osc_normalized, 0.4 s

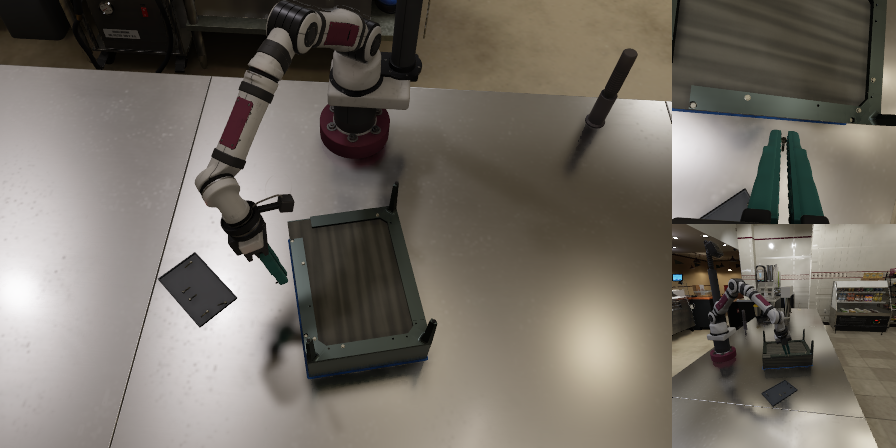R 472 -111 121, 15 37 -92, 94 23 25, 6. Camera 981 36 1108, -54 -5 -84, -8 100 0

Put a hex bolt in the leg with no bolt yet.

[0.149, 0.453, 0.094, 0.385, 0.076, -0.215, 1.00]
